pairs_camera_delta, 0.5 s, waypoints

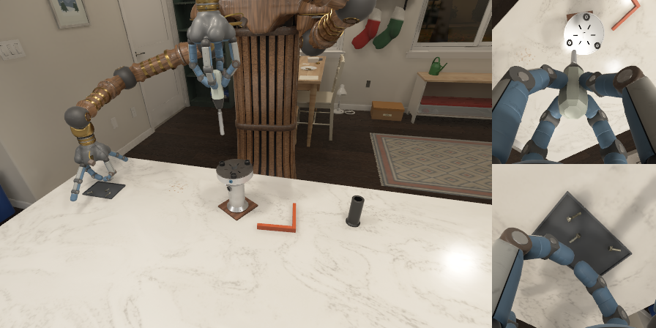R -605 68 1106, 5 85 53, -95 -12 28, 8, tips 0 -14 163, 146 0 158, 0 14 162, -146 0 157. L -88 -245 770, 5 84 53, 98 4 -17, 27, tips 0 22 178, 24 0 178, 0 -24 179, -23 0 178. Base. Camera 1434, -5 -85 -53

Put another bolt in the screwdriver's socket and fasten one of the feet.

R: position x=+0 y=-1 z=+0 grip=+1 thumb thumb_x=+0 thumb_y=+0 thumb_z=-1 index index_x=+0 index_y=+0 index_z=+0 middle middle_x=+0 middle_y=+0 middle_z=+0 ring ring_x=+0 ring_y=+0 ring_z=+0 | L: position x=-108 y=-42 z=+7 rotation rx=-0.1 ry=+0.7 rz=+0.9 grip=-14 thumb thumb_x=+0 thumb_y=-23 thumb_z=-14 index index_x=-31 index_y=+0 index_z=-20 middle middle_x=+0 middle_y=+33 middle_z=-22 ring ring_x=+30 ring_y=+0 ring_z=-20 | base forward=+0 left=+0 turn_left=+0.0
